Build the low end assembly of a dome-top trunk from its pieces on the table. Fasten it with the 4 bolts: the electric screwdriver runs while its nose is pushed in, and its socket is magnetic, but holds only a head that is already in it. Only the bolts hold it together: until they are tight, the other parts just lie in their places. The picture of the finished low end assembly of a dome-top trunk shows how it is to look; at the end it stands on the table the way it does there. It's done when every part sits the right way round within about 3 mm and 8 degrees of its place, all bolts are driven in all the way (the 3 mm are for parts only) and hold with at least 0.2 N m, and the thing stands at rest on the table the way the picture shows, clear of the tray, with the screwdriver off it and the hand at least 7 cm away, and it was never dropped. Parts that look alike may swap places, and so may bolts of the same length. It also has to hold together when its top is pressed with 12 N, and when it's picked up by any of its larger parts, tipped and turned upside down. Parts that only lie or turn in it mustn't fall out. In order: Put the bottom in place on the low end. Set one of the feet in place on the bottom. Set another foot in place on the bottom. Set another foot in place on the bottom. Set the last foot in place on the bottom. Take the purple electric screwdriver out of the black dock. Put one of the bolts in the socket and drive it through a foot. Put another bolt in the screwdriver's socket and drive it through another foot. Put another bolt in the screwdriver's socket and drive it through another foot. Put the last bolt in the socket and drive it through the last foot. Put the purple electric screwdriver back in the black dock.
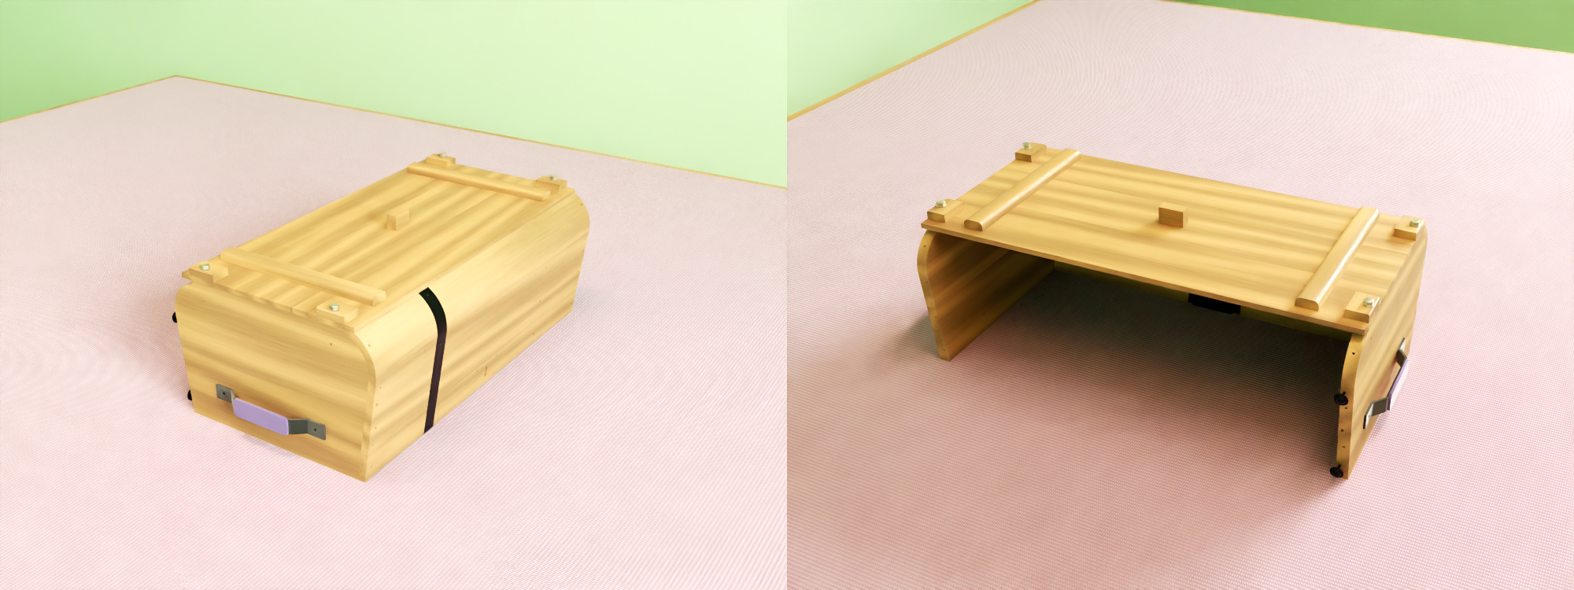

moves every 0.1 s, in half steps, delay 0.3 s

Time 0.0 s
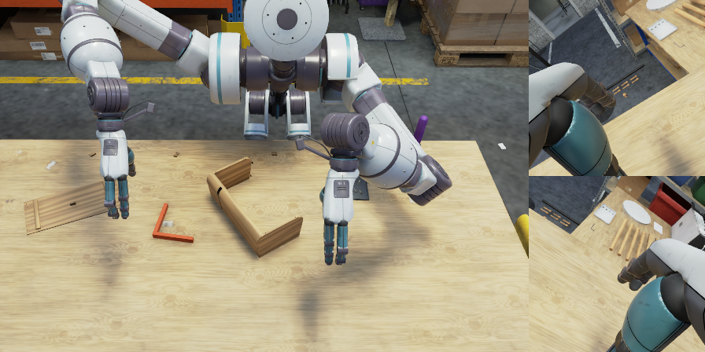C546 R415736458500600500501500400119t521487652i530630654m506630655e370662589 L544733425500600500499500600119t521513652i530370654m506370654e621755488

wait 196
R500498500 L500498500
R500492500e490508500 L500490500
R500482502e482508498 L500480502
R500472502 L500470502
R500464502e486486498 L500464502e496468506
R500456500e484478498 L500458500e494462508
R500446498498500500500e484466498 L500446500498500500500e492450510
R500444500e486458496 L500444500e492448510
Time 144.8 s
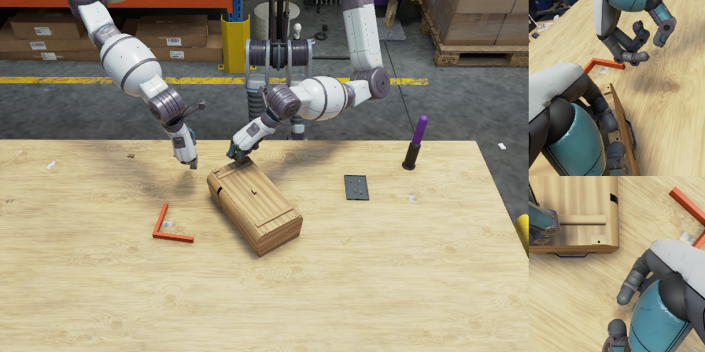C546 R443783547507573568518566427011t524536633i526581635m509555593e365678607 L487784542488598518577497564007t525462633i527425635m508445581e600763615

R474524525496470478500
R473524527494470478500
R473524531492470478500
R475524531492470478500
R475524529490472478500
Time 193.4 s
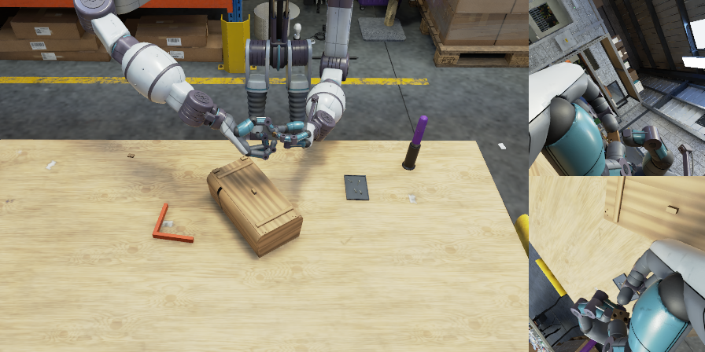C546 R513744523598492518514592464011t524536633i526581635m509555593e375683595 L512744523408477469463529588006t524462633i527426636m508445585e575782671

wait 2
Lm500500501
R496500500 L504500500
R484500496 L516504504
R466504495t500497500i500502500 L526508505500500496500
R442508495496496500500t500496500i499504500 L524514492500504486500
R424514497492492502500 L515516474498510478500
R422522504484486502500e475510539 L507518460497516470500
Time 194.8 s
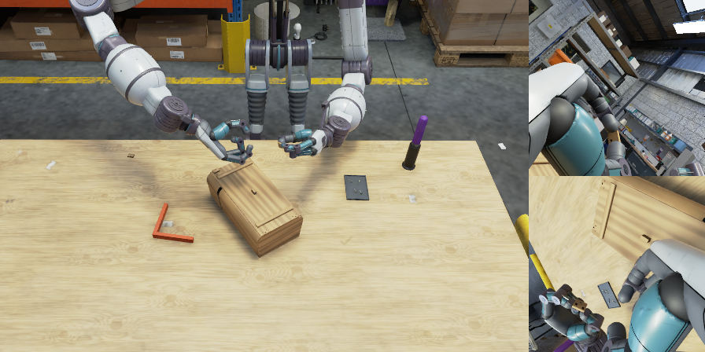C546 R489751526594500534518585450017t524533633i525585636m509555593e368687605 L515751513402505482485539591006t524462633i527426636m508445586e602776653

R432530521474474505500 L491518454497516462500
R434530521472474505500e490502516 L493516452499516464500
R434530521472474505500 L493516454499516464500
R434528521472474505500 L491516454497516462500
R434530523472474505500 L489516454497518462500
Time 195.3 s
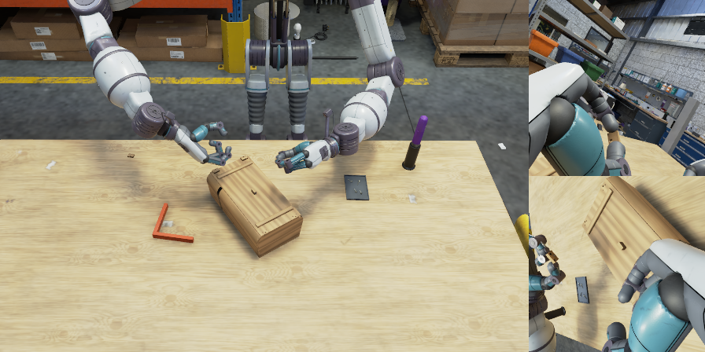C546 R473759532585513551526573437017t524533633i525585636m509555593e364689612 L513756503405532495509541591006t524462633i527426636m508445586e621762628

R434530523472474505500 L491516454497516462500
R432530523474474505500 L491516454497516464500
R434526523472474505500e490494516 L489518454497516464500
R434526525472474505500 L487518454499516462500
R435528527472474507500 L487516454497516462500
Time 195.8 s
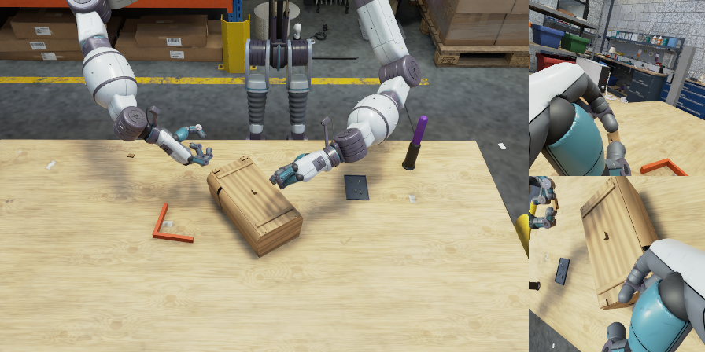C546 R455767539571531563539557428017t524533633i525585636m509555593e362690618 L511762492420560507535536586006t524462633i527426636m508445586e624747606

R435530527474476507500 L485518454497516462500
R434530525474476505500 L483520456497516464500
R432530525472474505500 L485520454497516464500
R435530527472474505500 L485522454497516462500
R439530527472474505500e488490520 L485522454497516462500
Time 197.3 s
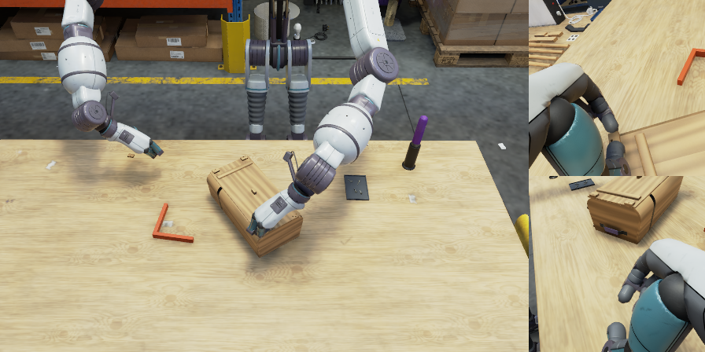C546 R401794561519586548583511446017t524533633i525585636m509555593e353686638 L506785465487597520575497566005t524461633i527426636m508445587e588717567

R435532529474474507500
R439532529474476505500
R442530525476478504500 L500502500
R452534523482484504500
R470538515488488502500e500502498
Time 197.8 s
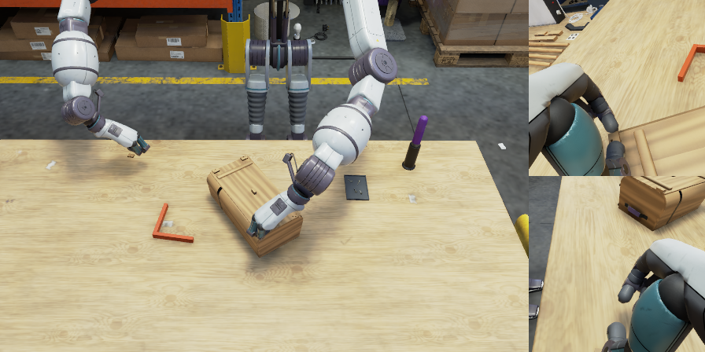C546 R383802567507596528593504463017t524533633i525585636m509555593e350684645 L506785465488597519575497566005t524461633i527426636m508445587e588717567

R484538508494494502500
R494530500
R500518498
R500506500
hold
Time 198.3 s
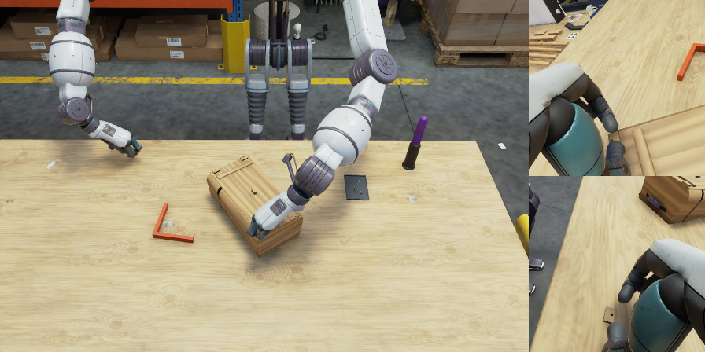C546 R377811570504598521595503470017t524533633i525585635m509555593e350685646 L506785465488597519575497566005t524461633i527426636m508445587e589718567

hold
Lt500498500
hold
hold
hold
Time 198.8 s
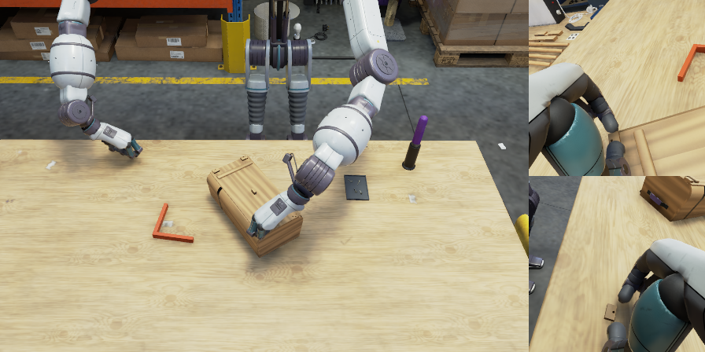C546 R377811570503598521595503470017t524533633i525585635m509555593e350685646 L506785465488597519575497566005t524461633i527426636m508445587e589717567

Lt500499499m500500501
hold
Lm500500502
Li500501500
hold
hold
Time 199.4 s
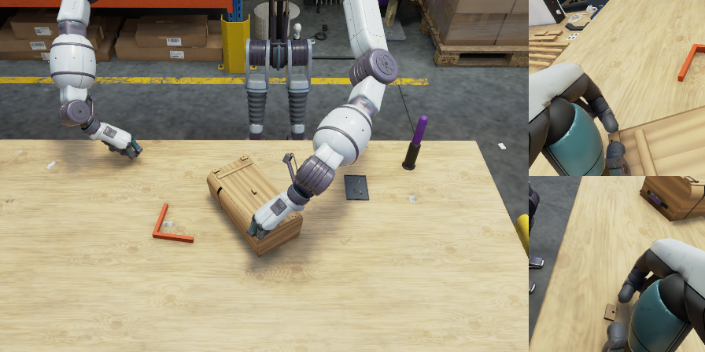C546 R377811570503598521595503470017t524533633i525585635m509555593e350685646 L506785465488597519575497566005t524461633i527426636m508446588e589717567

hold
hold
Lt500499500m500500501
hold
Lm500500501
Lm500500501
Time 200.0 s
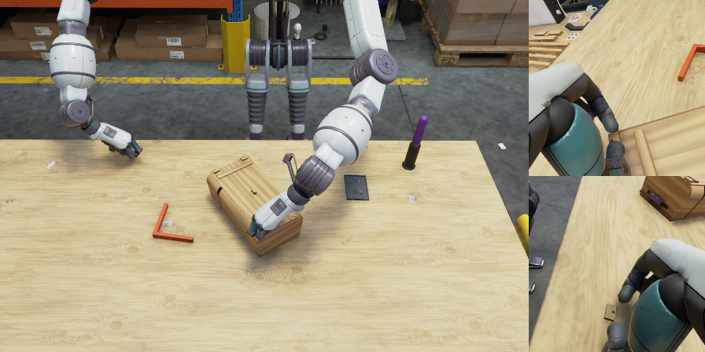C546 R377811570503598521595503470017t524533633i525585635m509555593e350685646 L506785465488597519575497566005t524461633i527426636m508446589e589717567

hold
Lm500500501
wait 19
L500504502
L500510502500502498500
L500514502500502496500
L498510502
L498510500
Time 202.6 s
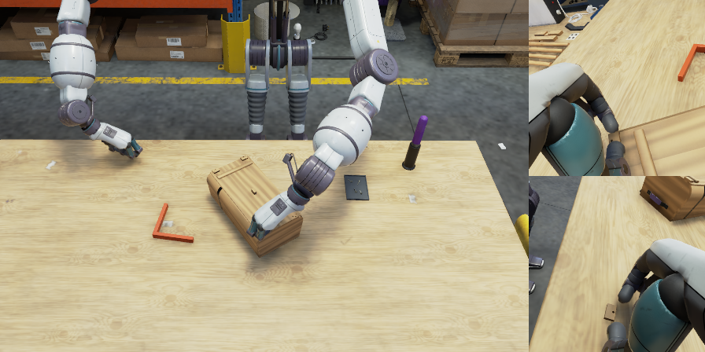C546 R377811570503598521595503470017t524533633i525585635m509555593e350685646 L506785465488597519576497565005t524461633i527426636m508446591e588718567

L498510500
Le490494500
L500504500
hold
hold
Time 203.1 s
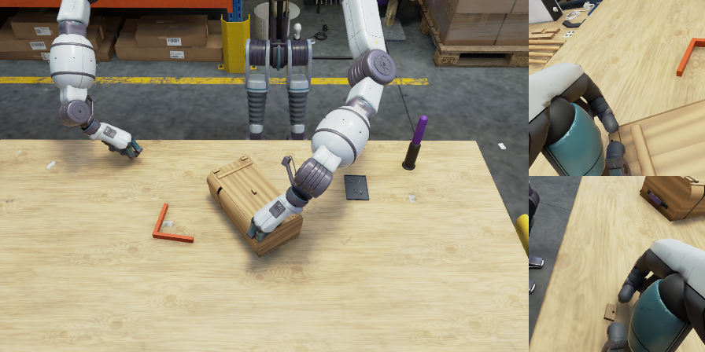C546 R377811570503598521595503470017t524533633i525585635m509555593e350685645 L506788465489598519576495565005t524461633i527426636m509446591e587718567

Lt500499500
hold
hold
hold
hold
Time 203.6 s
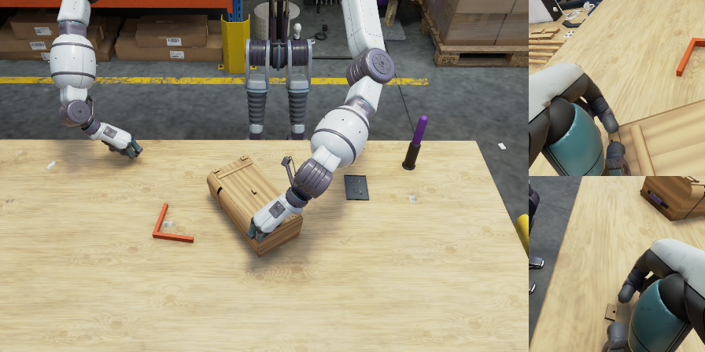C546 R377811570503598521595503470017t524533633i525585635m509555593e351685645 L505788465489598519576495565005t524461634i527426635m509446591e586717567

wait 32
Lt500501500i500499500
hold
Lt500502500i500498500
Lt500502500
Lt500504500i499495500
Lt500506500i498490500m500500501
Lt500504500i498490501
Lt500501500i499495500m500500502
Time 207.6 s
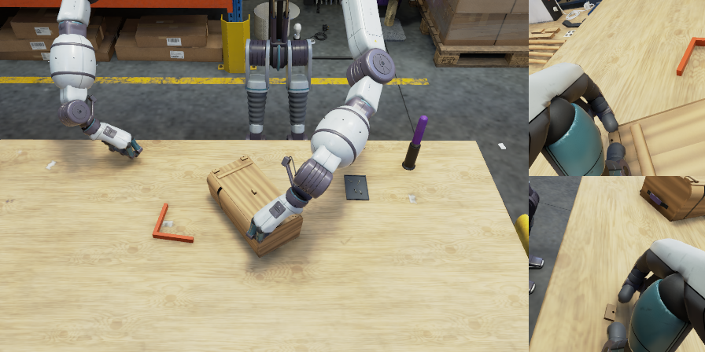C546 R377811570503598521595503470017t524533633i525585635m509555593e351685645 L506788465490598519576495565010t524465633i526423635m509446591e586717567

Li500500501
Li500501500
Li500501500
hold
hold
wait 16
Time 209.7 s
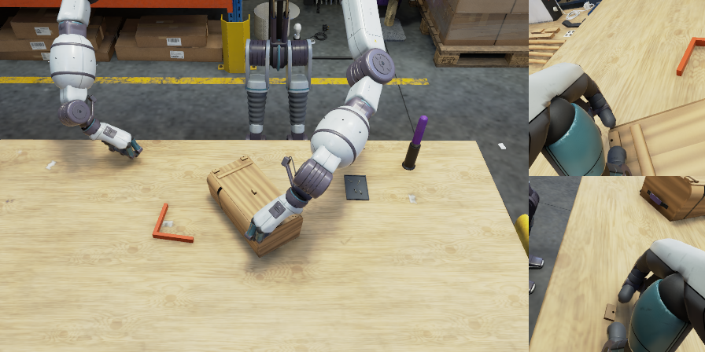C546 R377811570503598521595503470017t524533633i525585635m509555593e351685645 L506788465489598519576495565016t524467633i525416635m508446593e586717567

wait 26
L500498500
R508506506 L500490500
R516512510 L500480500
R516518510 L500476500
R510518506 L500478500
R506518502 L498488500
R504516500
R502510500
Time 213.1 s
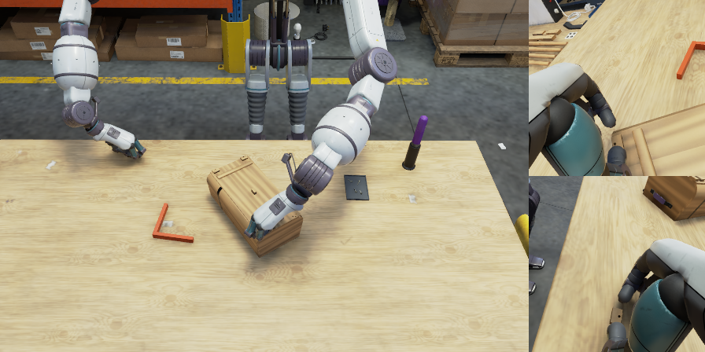C546 R380815571503598521595503470017t524533633i525585635m509555593e351686645 L506784465490598519576496565016t524467633i525416635m508446593e588716567

R500504500
hold
hold
L500500500
Rt500503500i500498501
Rt500505500i500496501
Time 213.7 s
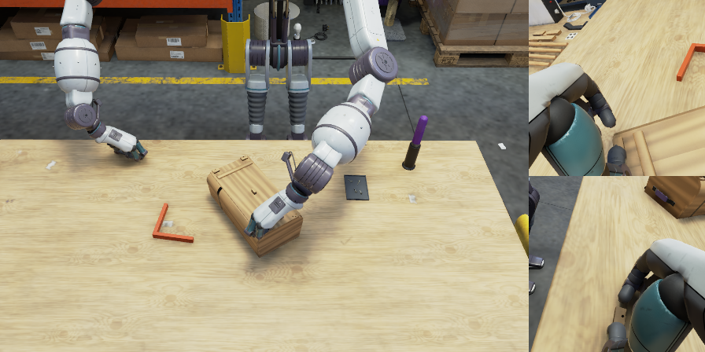C546 R381817571504598521595503470016t524533633i525584635m509555593e351687645 L505784465489598519576495565016t524467633i525416635m508446593e588716567

Ri500495500
Ri501495500
Ri501495500
Rt500497500i500500501
Rt500498499i500500499m500500499
Rt500502499i500497499m500499496
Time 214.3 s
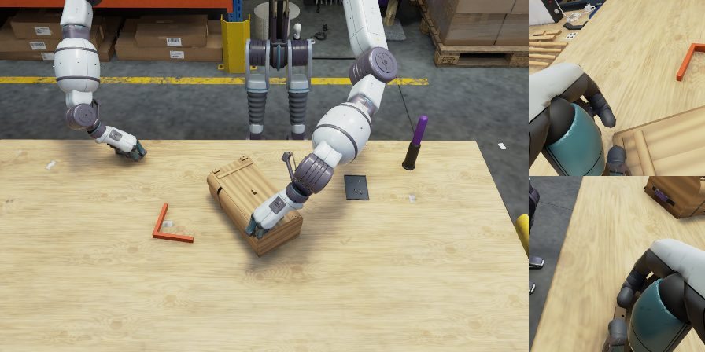C546 R381817571504598521595503470008t524538633i527578635m509555593e351687645 L505784465489598519576495565016t524467633i525416635m508446593e588716567

hold
Rm500500496
Rt500503500i500498500m500500496
Ri500497499m500500496
Rm500500496
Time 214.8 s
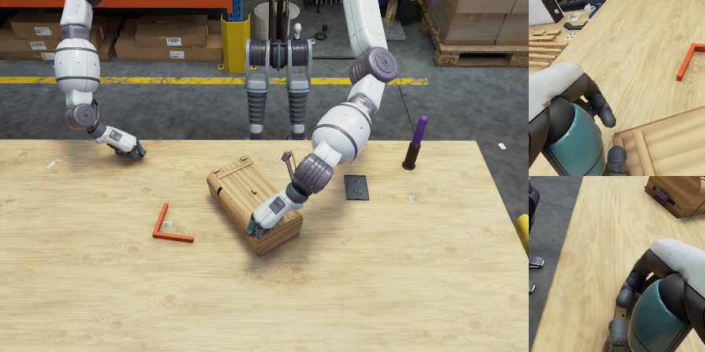C546 R381817571503598521595503470006t524538633i527575634m509554589e351688645 L505783465489598519576495565016t524467633i525416635m508446593e588716567

Rt500503499m500500496
hold
Rm500501497
hold
hold
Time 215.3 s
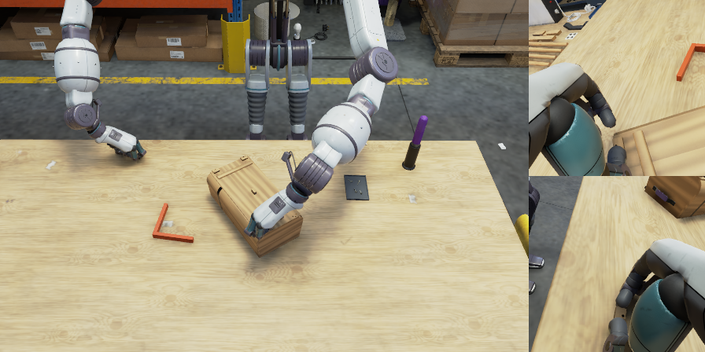C546 R381817571503598521595503470006t524538633i527575635m509554582e351687645 L505784465489598519576495565016t524467633i525416635m508446593e588716567

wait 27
R500500500 L500498500t500499500i500502500
R500492500 L500486502500498498500i500502499
R500480500i501496499 L502472504498496498500t501497499i501503499m500500497
R500468500 L508460518496492496500t501497499i501503499m500501496
R506462498500498500500 L515462540494488496500m500500496
R522456486500494500500 L523470568492486494500t500498499i500502499m500500496
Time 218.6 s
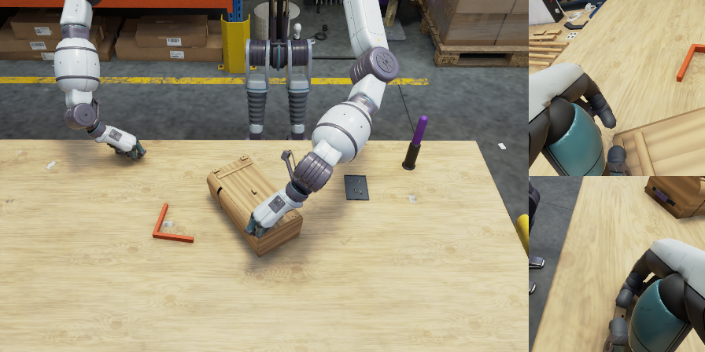C546 R380815571503598521595503470006t524538633i527575635m509555580e351686646 L505781466490598518575495566014t524466633i526418635m509446592e590715567

R541452471500492500500 L532478585494486494500t499501501i499498501m500499504
R561454455500492500500 L534482591494484496500i499498501m500500505e605508544
R571458445500490500500 L534484591494484496500
R575462437500490500500 L534484591494486494500
R575460437502490500500e517512450 L532484591494486494500
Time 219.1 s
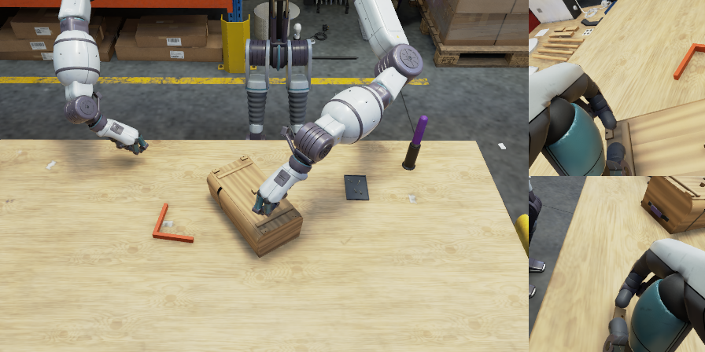C546 R390803565502598520597503475006t524538633i527575635m509555580e350683645 L513773485493599509565497576012t524464633i526419635m509446592e614717575

R577460438502490498500 L530484591494486494500
R577460440500490498500 L530486589496486494500
R577464440500492500500 L528492581496488494500
R577462438500492500500 L521496570496488494500
R579460436500490500500e529510435 L515498550498492496500
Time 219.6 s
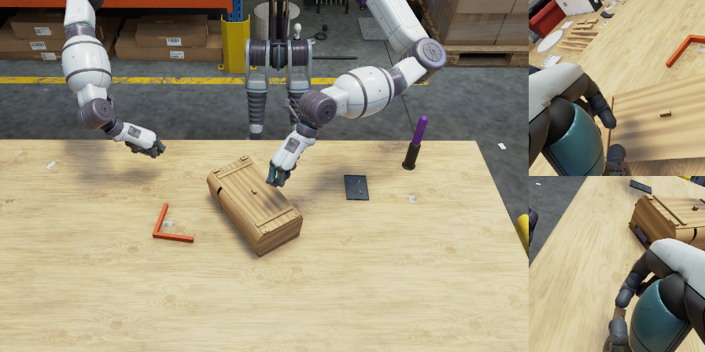C546 R408793550501598521599503483006t524538633i527575635m509555580e355687633 L520769506497600502555500584012t524465633i526419635m509446593e634720588

R575460439500490500500 L511500534500494496500
R577460436500490500500 L506500516
R577462436500490500500
R577464434500490500500t501503499e545506427 L500500500
R577466436500490500500
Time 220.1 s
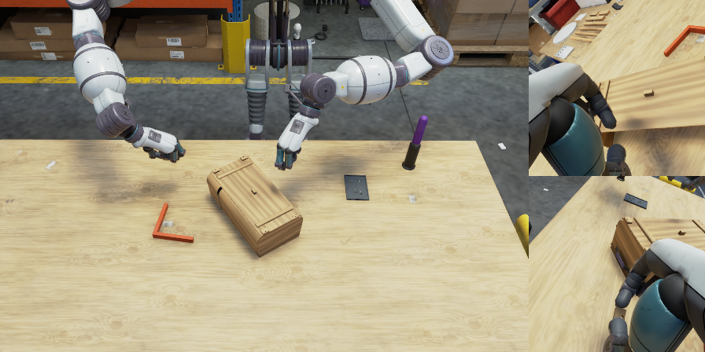C546 R427783534499598521600503492006t524538633i527575635m509555580e362690617 L524768518500600499549501587012t524465633i526419635m509446593e640722594

R579470436500490500500
R579474438500490500500
R579476436498490500500e563504427
R579476436498492500500
R573478443500492502500
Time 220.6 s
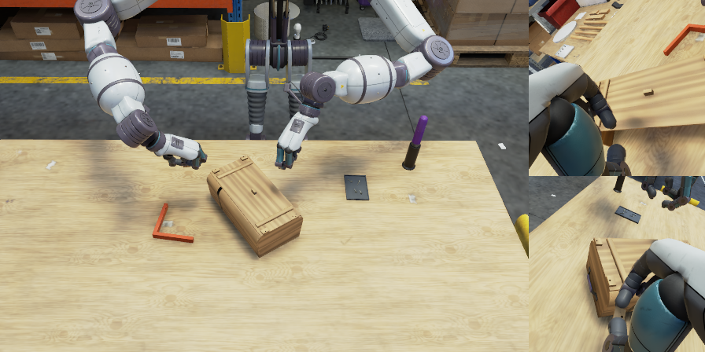C546 R449774516497598522600503502006t525538633i527575635m509555580e376693598 L524768518500600500549500587012t524465633i526419635m509446593e640722594

R563484451500492502500
R547486461498494500500
R532490475
R516494488498498500500
hold
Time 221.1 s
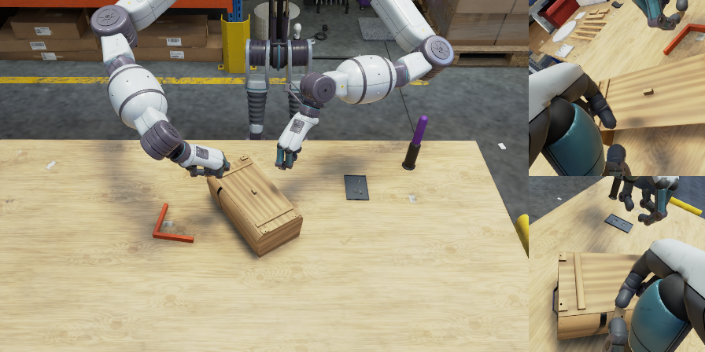C546 R465770503495598521600503508006t525538633i527575635m509555580e392694582 L524768518500600500549500587012t524465633i526419635m509446593e640722594

hold
hold
hold
Re500486496
Re500470492
Re500458488
